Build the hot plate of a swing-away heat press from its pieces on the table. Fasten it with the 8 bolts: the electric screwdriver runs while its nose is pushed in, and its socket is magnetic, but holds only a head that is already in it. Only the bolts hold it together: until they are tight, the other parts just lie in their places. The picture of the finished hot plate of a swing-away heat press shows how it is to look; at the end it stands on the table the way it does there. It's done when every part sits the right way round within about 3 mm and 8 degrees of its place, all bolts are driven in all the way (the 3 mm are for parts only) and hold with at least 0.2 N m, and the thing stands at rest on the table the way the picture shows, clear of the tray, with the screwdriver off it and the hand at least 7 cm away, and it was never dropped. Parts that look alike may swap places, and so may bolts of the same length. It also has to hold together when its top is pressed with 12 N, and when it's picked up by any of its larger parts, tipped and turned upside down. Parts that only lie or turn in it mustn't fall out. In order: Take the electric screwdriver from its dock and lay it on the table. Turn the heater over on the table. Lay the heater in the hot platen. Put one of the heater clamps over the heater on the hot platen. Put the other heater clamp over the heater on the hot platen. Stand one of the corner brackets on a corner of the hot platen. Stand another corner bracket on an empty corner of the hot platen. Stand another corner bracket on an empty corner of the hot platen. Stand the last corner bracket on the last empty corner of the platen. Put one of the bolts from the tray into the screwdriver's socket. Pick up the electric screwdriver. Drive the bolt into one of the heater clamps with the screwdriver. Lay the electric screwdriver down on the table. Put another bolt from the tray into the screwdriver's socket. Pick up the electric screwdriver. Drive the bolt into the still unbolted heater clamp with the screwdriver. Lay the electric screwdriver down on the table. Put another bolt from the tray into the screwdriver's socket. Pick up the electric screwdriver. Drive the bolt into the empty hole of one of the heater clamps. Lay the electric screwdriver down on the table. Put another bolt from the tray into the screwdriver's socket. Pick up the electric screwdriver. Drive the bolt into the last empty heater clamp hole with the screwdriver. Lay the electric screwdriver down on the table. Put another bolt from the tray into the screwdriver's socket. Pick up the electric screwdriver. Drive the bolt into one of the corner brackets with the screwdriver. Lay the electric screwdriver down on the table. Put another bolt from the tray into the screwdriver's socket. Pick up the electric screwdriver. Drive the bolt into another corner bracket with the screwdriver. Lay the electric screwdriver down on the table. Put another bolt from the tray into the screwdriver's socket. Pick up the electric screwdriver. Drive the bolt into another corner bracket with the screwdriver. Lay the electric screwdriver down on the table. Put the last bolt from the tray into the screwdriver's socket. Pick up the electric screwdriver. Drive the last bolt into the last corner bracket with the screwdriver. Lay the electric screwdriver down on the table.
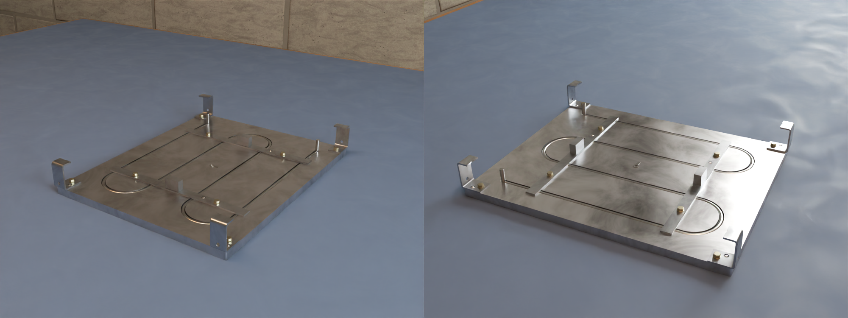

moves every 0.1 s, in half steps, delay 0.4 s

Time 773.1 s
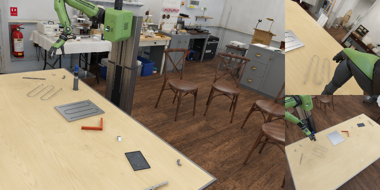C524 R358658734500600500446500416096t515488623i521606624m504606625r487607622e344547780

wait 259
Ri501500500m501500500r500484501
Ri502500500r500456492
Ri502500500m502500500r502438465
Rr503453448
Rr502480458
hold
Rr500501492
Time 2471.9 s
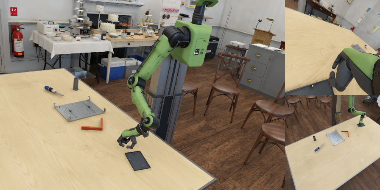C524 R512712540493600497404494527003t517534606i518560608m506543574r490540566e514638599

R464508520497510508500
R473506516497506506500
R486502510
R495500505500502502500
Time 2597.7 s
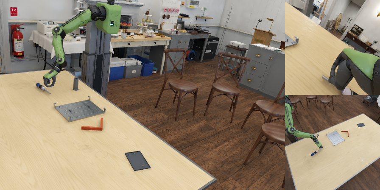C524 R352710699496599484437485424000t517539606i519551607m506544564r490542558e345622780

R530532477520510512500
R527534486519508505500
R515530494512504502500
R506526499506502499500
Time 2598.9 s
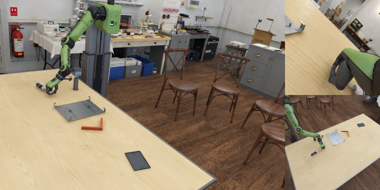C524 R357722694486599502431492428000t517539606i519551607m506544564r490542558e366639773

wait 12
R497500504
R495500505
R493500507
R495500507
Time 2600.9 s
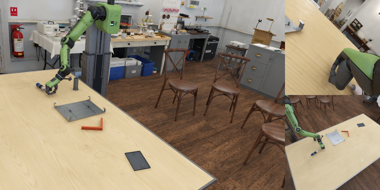C524 R356723695486599502431492428000t517539606i519551607m506544564r490542558e365638774

R497500506500498500500
hold
R497502504500500500500
R498504502
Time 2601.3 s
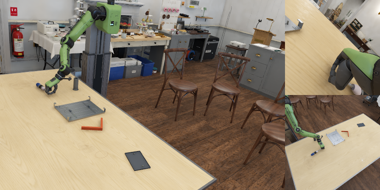C524 R355723695486599502431491428000t518539606i519551607m506544564r490542558e364638774

hold
R498502502
R498502502498500498500
R500504502495500495500
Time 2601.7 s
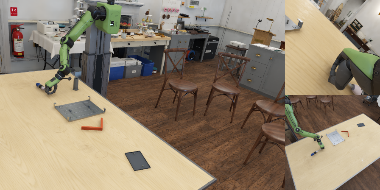C524 R355723696486599501432491428000t518539606i519551607m506544564r490542558e364638775

R499502504491500492500i501497498
R499498504486500487500
R499498506484498485500
R501498508487498483500t499504498i500497499
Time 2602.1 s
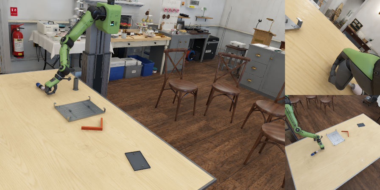C524 R355724696487599501432491428000t518539606i519551607m506544564r490542558e364638775

R502498511490500486500
R505498509493500491500
R505500509497500495500
R505500509
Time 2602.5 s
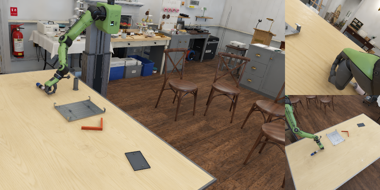C524 R355724697496600491431491428000t518539605i520550607m506544564r490542558e360637778

R505500509500500498500
R505500509
R505500507
R507500507
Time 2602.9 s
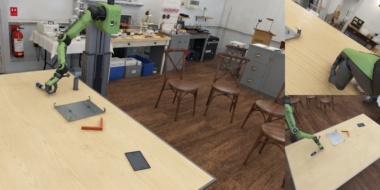C524 R356723698502599487431492428000t518539606i519550607m506544564r490542558e356635780

R507502507
R505500507
R501500504500500500500
hold
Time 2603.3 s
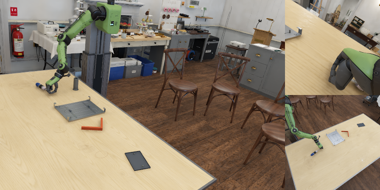C524 R357723700502599488431492428000t517539606i519550607m506544564r490542558e355635781

hold
hold
hold
hold
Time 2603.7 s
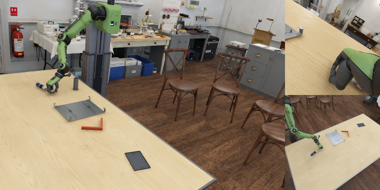C524 R358723701503599488431493428000t517539606i519550607m506544564r490542558e355635782

hold
R502500500
R505500497502500502500
R507500495503500505500
R507500495503500505500
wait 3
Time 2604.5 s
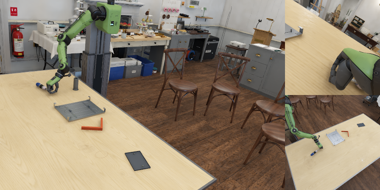C524 R358723701502599489431493428000t517539606i519550607m506544564r490542558e356635782

hold
hold
hold
Rt501502499i500498499
Rt500501500i500499500
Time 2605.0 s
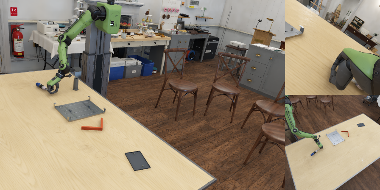C524 R359723700500600490431493428000t516540606i519551608m506544564r490542558e357636781

Rt500499500i500501500
Rt500497500i500503500
Rt500495500i499504500
R500500500t501493500i499509500m500500502r500499502
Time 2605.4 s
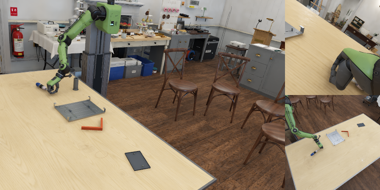C524 R359723700500599490431493428000t516539606i519551608m506544564r490542558e357636781

Rt501496500i499507500m500499505r500499505
Rt501499500r500499506
Rm500500502r500499505
Rm500500502r500499503
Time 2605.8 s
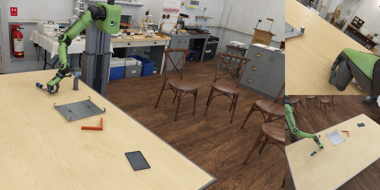C524 R359723700500599490431493428000t516536606i519554608m506544564r490542558e357636781

Rm500500502r500500502
Rt500500501
Rm500500502r500500501
Rm500500502
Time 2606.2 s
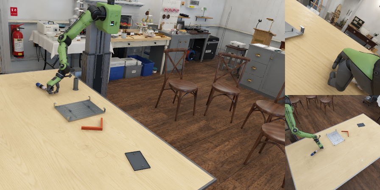C524 R359723700500600490431493428004t517534606i518560608m506543569r490540565e357636781

Rm500500502
Rm500500502
R500494500m500500502
R500486502498500502500m500501502
R497474504
R493464507495500503500
R486460510495500503500
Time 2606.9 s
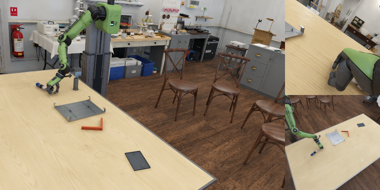C524 R359723700500600490431493428003t517533607i518560608m506543573r490540566e357636781

R483460513493498503500
R483468515
R485476516496500501500
R492484511
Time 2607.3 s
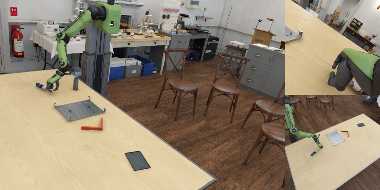C524 R358717701498599488431490428004t517533607i518560608m506544574r490540566e353632781

hold
hold
hold
hold
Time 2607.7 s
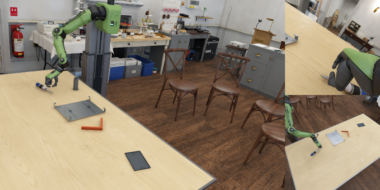C524 R354711704497599484431487428004t517533607i518560608m506544574r490540566e345624782

hold
hold
hold
hold
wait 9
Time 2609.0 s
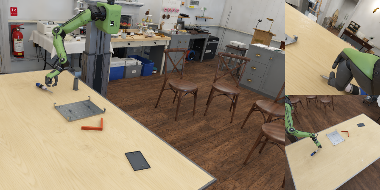C524 R354711704497599484431487428004t517533607i518560608m506544574r490540566e344623782

hold
hold
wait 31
Rt501499501i500502503m500500501
Rt501492509i498512512m499500512
